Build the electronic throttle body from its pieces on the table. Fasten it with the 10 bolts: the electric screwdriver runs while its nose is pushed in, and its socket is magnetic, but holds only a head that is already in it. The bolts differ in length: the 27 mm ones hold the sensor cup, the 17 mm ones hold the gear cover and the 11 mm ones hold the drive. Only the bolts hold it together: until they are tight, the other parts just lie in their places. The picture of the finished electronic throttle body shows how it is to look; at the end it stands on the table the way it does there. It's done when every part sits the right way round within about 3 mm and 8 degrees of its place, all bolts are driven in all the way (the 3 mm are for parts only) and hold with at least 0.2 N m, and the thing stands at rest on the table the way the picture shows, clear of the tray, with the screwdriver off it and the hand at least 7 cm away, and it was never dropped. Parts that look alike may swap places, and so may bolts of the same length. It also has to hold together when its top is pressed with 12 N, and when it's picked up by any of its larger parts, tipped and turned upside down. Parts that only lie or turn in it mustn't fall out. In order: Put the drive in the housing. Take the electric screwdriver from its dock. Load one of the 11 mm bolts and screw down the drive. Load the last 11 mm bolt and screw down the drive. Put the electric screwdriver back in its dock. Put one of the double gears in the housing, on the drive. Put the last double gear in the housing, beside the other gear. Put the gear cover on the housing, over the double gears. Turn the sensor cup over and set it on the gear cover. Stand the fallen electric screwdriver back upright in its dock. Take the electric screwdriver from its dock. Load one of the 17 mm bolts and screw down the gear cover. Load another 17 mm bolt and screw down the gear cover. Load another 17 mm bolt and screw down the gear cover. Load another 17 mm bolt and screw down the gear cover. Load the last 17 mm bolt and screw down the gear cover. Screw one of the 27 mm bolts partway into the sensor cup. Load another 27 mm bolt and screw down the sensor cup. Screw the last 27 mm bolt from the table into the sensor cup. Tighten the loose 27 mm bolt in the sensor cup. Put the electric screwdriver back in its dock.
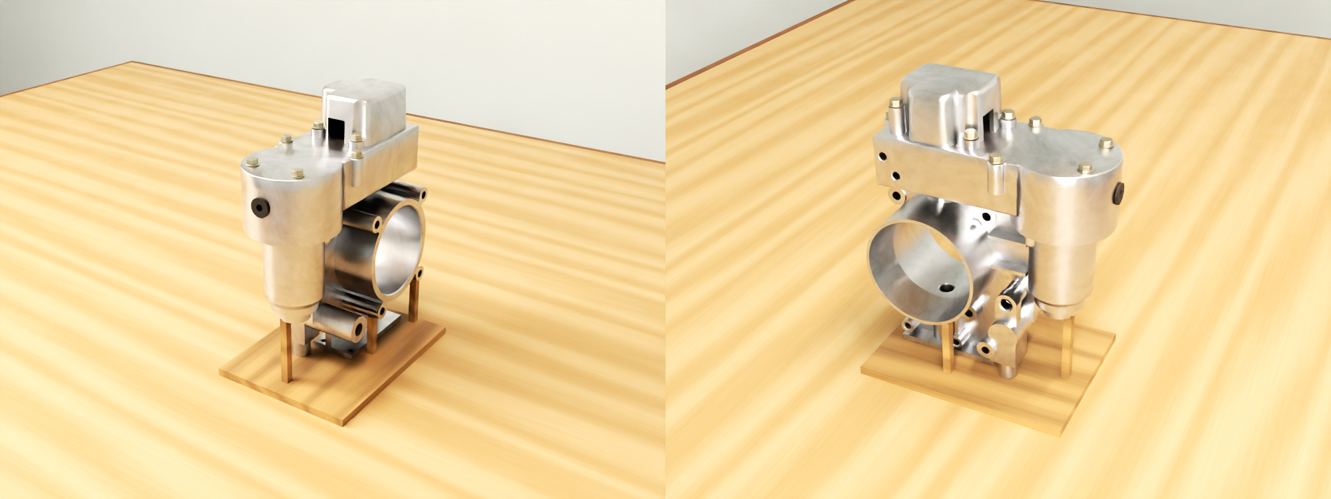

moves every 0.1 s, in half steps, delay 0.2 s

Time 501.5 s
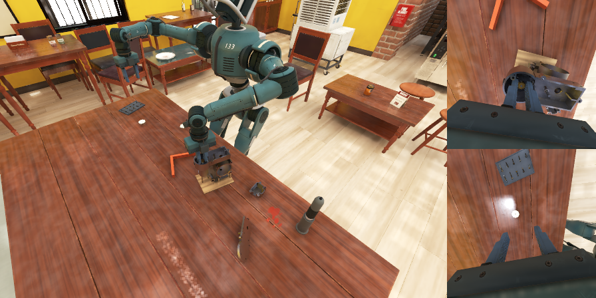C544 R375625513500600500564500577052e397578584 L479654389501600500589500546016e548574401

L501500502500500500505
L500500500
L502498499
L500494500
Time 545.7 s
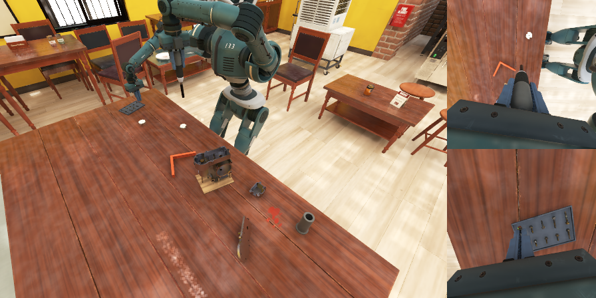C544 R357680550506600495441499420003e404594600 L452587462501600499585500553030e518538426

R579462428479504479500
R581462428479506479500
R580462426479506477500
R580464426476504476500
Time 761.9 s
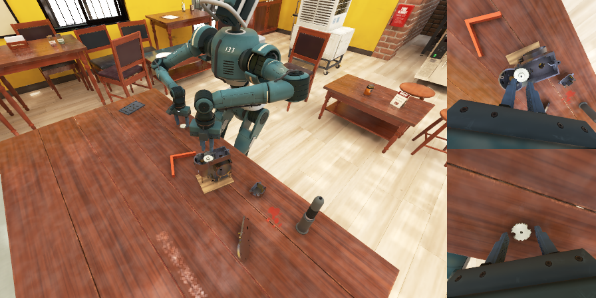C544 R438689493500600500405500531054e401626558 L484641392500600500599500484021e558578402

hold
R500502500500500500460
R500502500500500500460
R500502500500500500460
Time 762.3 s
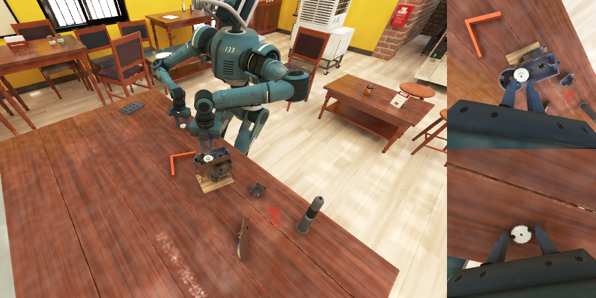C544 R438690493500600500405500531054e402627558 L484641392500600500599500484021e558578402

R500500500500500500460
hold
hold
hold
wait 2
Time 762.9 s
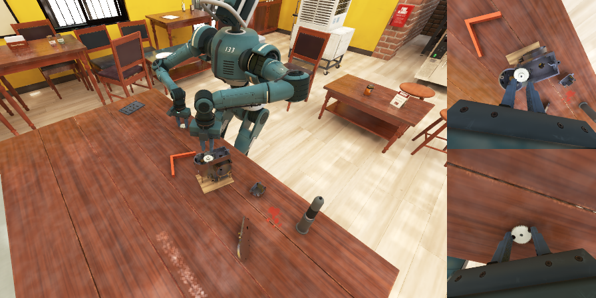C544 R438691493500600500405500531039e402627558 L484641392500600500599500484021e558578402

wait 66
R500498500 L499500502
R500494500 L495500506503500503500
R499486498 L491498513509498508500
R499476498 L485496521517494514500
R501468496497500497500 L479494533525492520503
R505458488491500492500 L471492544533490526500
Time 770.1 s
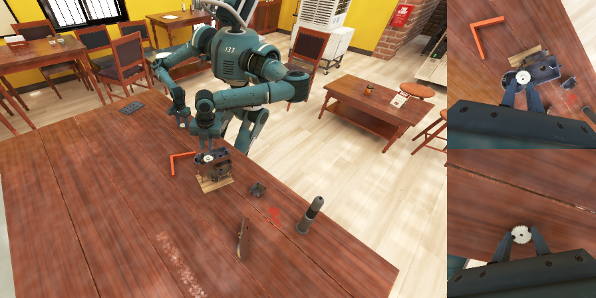C544 R438689493500600500405500531039e402626558 L483640394496600505599504485021e559578402

R506450479488500487500 L466490554538488530505
R509444466480500481500 L461488558545486532500
R510444455472500475500 L457486559548486534504
R513444444466500469500 L457484559550486533500
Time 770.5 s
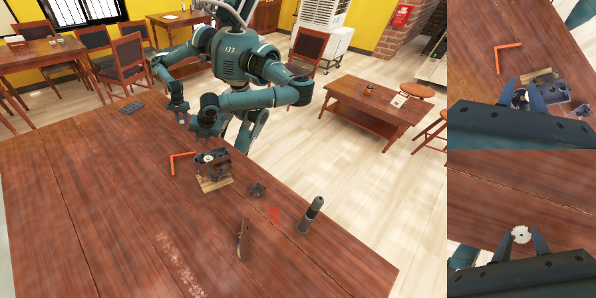C544 R439679489507599493405509531039e400623559 L477639404476593528597526497028e563582402

R515442437460500464500 L459482558550488533500
R515442433457500461500 L460482556551488533500e511528503
R515442433456502459500e504512522 L463482557551490533500
R516442435456502459500 L461480558553492530500
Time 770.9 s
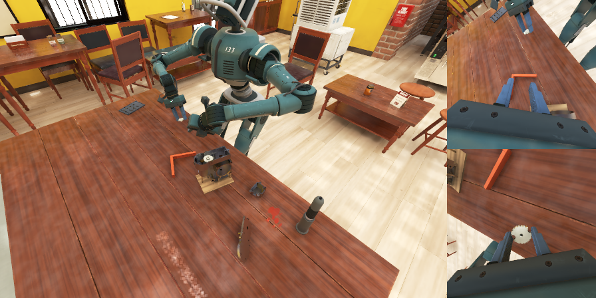C544 R442666477530590467411539524039e400622565 L468635416452569554587546519032e566589402

R516440435455500461500 L462480555550492529500
R518440434455500461500 L465484550545494526500
R516436435454500459500 L468484545540496522500
R513432440456500459500 L474488537532498516500
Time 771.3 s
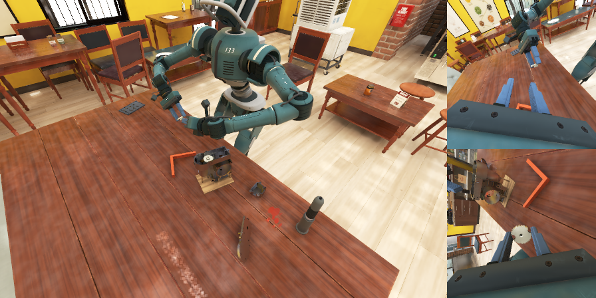C544 R445654463553562442427568507039e401626568 L460631428437533570574552543032e566596402

R510432443457500461500 L481492529522498512500
R511436445460502464500 L487496519512500507500
R508444450463502467500 L493500511505500503500
R504454459469500472500 L495502506502500501500
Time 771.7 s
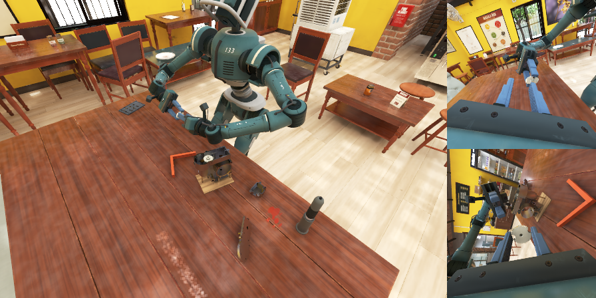C544 R448639450566523428450585482039e407637564 L454629435433511574568549554032e563603402

R503466470475500478500 L499500502
R504478480483500486500
R503486489491500490500
hold
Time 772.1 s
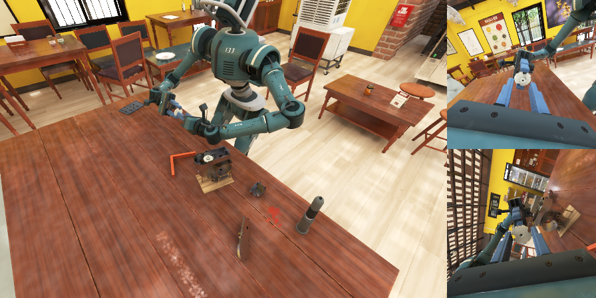C544 R449630442567495426466587464039e416647557 L453629436433509574568549555032e562605402

R501498498
hold
hold
hold
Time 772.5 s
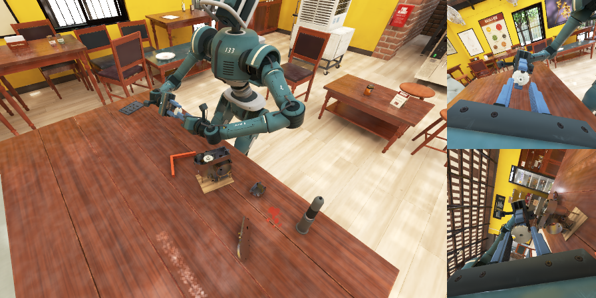C544 R449629441567491426469587461039e419649555 L454629436433509574568549555032e562605402

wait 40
L500500500500500500503
L499500502
L493500506501500502494
L489500512503500503500
L486500515503500503492
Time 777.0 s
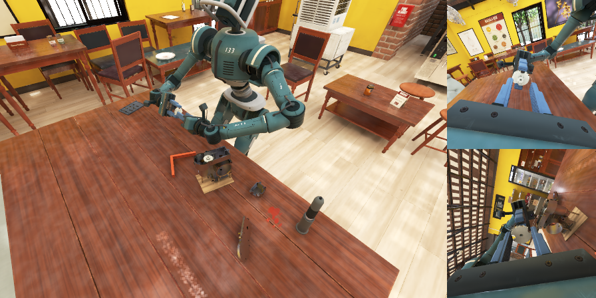C544 R449629441567491426469587462039e419649555 L453629437433509574567549555035e562605402

L484500517503500503500
L486500515
L489500512
L492500509
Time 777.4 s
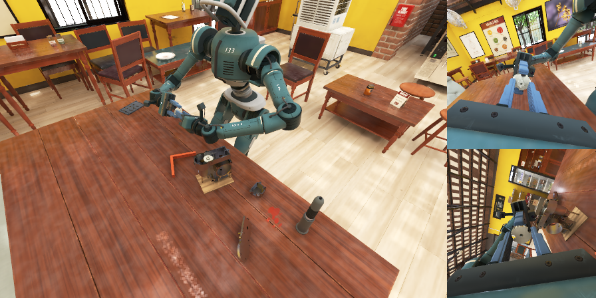C544 R449629441567491426469587462039e419649555 L450629440433506574566549556026e560607402

L495502506
L497502503500500500474
hold
R502500499
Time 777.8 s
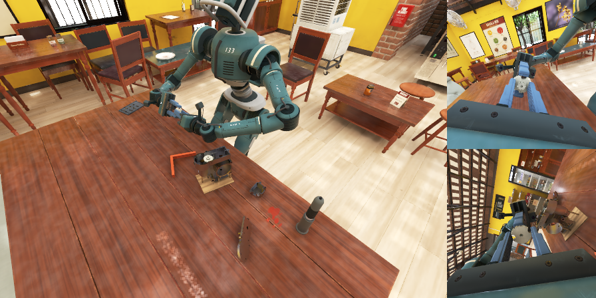C544 R449629441567491426469587462039e419649555 L449629441433506574566550556026e558607402

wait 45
R502500499500500500504
hold
R502500499500500500515
R502500499500500500511
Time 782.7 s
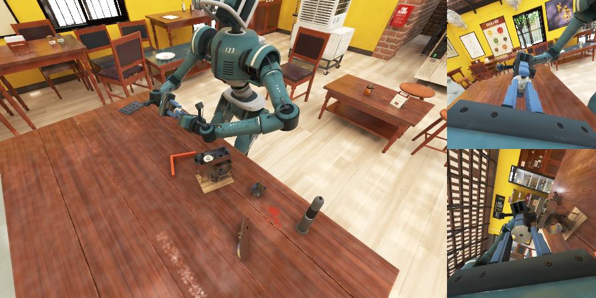C544 R449629441567491426469587462039e419649555 L449629441433506574566549556016e558608402

hold
R498500501
R497500503
R488500510
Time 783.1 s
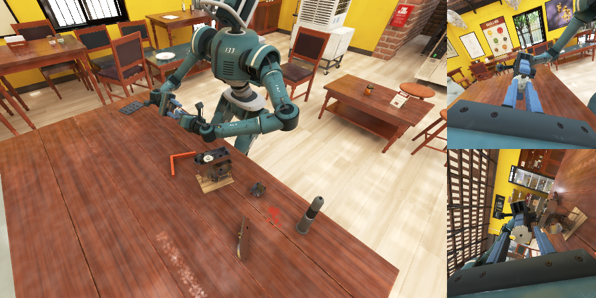C544 R449629441567491426469587462050e419649555 L449629442433506574566549556016e558608402

R482502518
R471502528
R463504536501500504500
R454504547509500508500 L505496496497500497500
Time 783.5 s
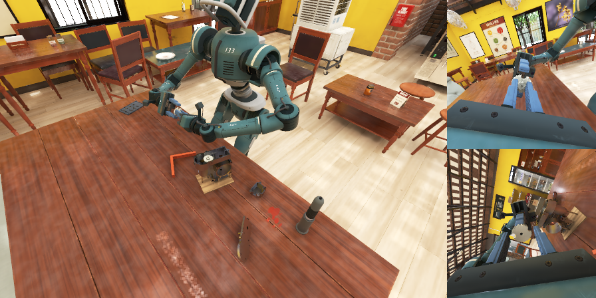C544 R447629443567491426469587462050e418649557 L449629442433506574566549556016e558608402

R446506558517500514500 L509492489493500492500
R440504564523500522500 L517486480487500485500
R433502568531500528500 L524480474480500477500e520440496
R427500570539500534500 L537476462474500468500
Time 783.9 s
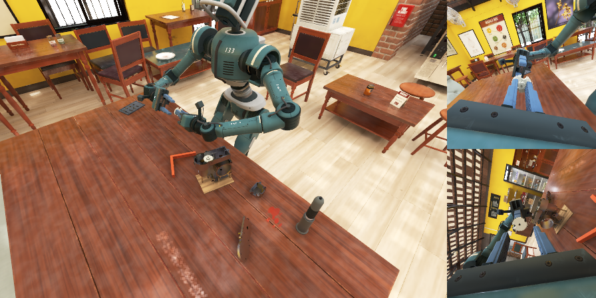C544 R437630453567500426464587467050e413644566 L449628440433509574568549555016e559606402

R422500573544498541500 L547474448468498462500
R418498577546498543500 L556480437464496456500
R417498577548500542500 L559488432462496455500
R417498579549500544500 L563498431461494453500
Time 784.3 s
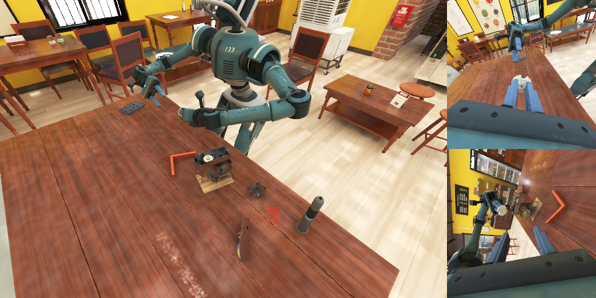C544 R422631468563536431442581490050e403626578 L457624432438537569577542547016e565592402

R415496580549500544500 L564508429462494455500e511456509
R413492580548500542500 L563520431462494455500
R414490582548498542500 L560528434460494456500
R415488580546498543500 L556540437460494458500
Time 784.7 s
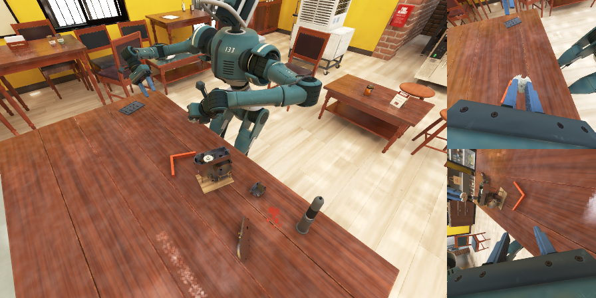C544 R404630485544575450420558516050e398611582 L470623418453572551587528541016e570582404

R417490577546498541500 L555552440460492458500
R426490568540500536500e494462495 L547558448461492461500
R439492556534500530500e496456501 L539562457465494467500
R456492540523498522500 L531558466473496473500e478490496
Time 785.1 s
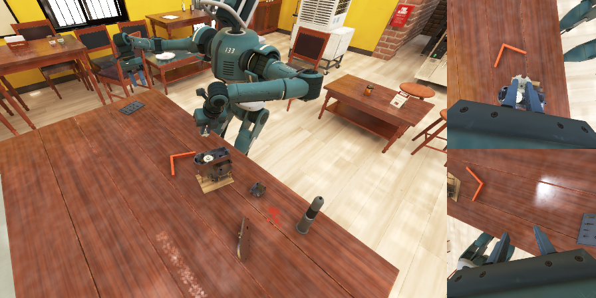C544 R386627502518596480407523530050e396602580 L483631404477594525591511541016e569577404

R473494527515498514500 L524550474479496479500
R488498514508500506500 L514534483486498488500
R495500504e500492500 L508524491492500494500
L503512497497500497500
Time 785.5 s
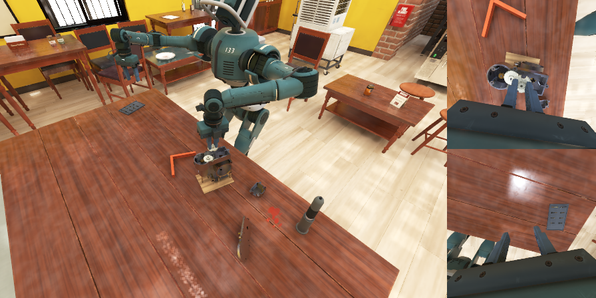C544 R376626512501600498405502532050e396595581 L490642396497600503590502543016e565576404

hold
hold
hold
hold
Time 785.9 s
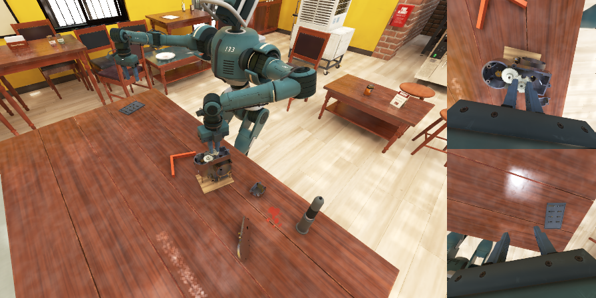C544 R375626513501600500405501532050e396594581 L491646395500600500590500543016e563575403

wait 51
L500502500
L499508498
L499512498502502499500
L499510498
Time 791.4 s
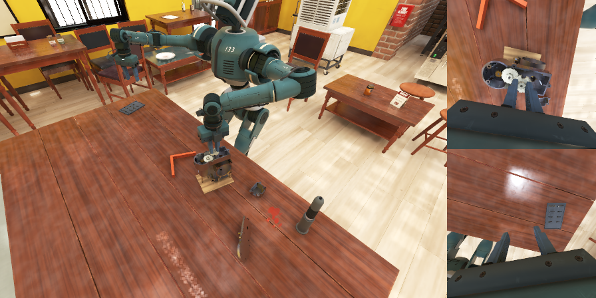C544 R375626512501600500405501532050e396594581 L491646395500600500590500543016e563575403

L500508500
L500508500
L500510500
L500512500
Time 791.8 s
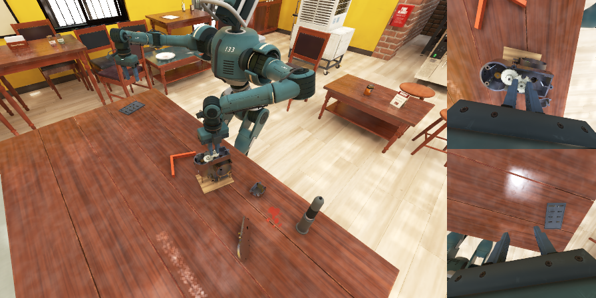C544 R375626512501600500405501532050e396594581 L491648395500600501591500542016e563576403

L500512500
L500510500
L500506500500504500500
L500504500
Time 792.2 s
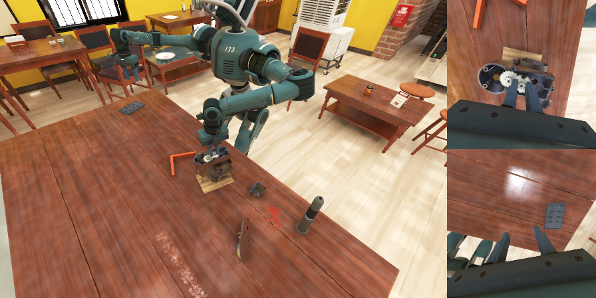C544 R375626512501600500405501532050e396594581 L490650395500600500591500543016e563577403

L500502500500498500500
hold
L500500500500494500500
hold
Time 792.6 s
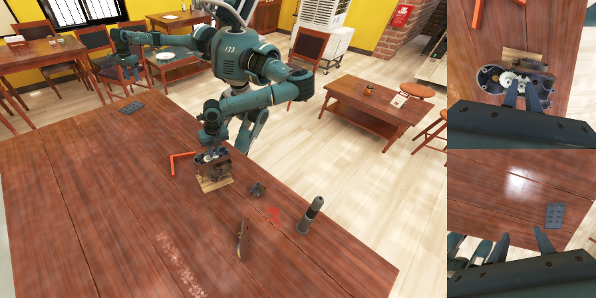C544 R375626512501600500405501532050e396594581 L490651395500600501591500542016e562577403

L500500500500500500500
L500500500500504500500
L500502500
L498504501
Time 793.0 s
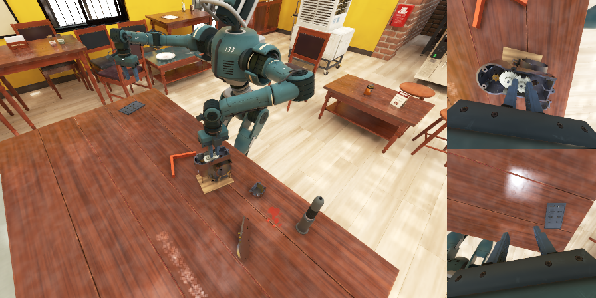C544 R375626512501600500405501532050e396594581 L490651395500600501590500543016e562577403

L498506499
hold
hold
hold
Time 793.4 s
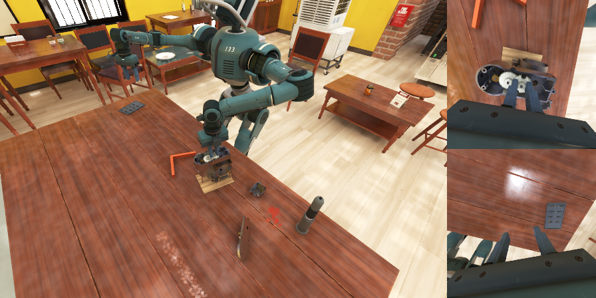C544 R375626513501600500405501532050e396594581 L490651395500600501590500543016e562577402

hold
hold
hold
hold
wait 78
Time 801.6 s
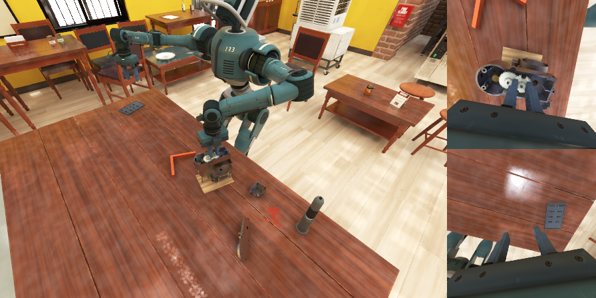C544 R375626513501600500405501532050e396594581 L490651395500600501591500543016e562577402

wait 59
L500502500
L500502500498500501507
L500500500
L500500500500500500515
L502498499502500499504
hold
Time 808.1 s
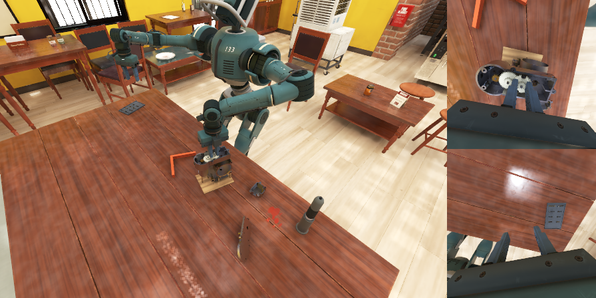C544 R375626512501600500405501532050e396594581 L490651395500600500591500542017e562577403

L499494498
L500488500
L498476501
L496466501499502498500
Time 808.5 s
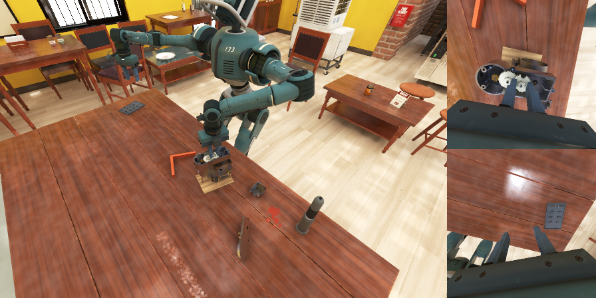C544 R375626512501600500405501532050e396594581 L491651395500600501591500543021e563577403

L488460502498506494500
L476458505497512489503
L461466508496522480500
L448474509496530474504
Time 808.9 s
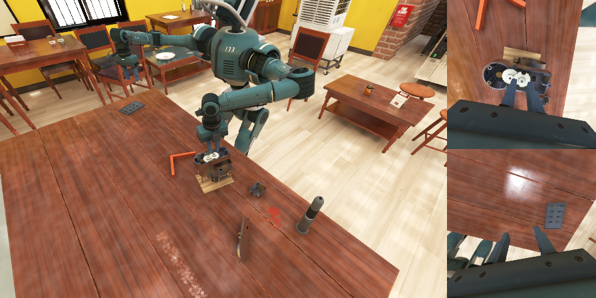C544 R375626512501600500405501532050e396594581 L490644395502600500591498541021e561575403

L433486512497536468500
L421492515497540463500
L417494516501540460500
L420494513503540460500
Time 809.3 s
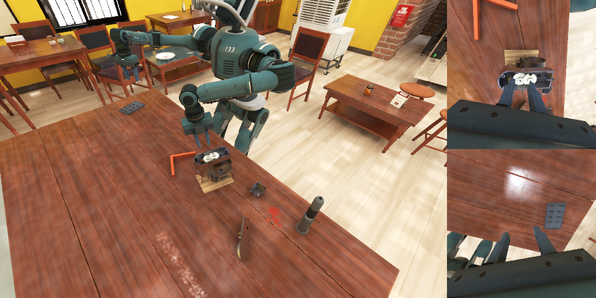C544 R375626512500600500405501532050e396594581 L479638397519598495596482522027e541570403

L433496512502534466500
L447496512502528472504
L464496506503520480500
L478498504502512487500
